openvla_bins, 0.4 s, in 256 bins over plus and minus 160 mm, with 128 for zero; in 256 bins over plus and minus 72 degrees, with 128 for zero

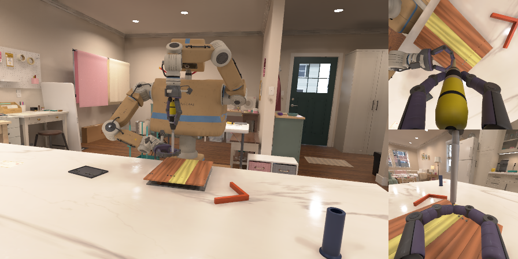R -91 110 997, 51 17 -84, -86 5 -51, 0, tips 0 -7 129, 0 6 129. L -88 -36 979, -2 98 19, 53 17 -83, 25, tips 0 21 145, 0 -20 146. Base. Camera 378, 4 -99 -16

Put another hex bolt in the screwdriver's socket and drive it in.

128 128 128 128 128 128 0 128 128 128 128 128 128 128 128 128 128 122 128 20 128 128 128 128 128 128 128 128 128
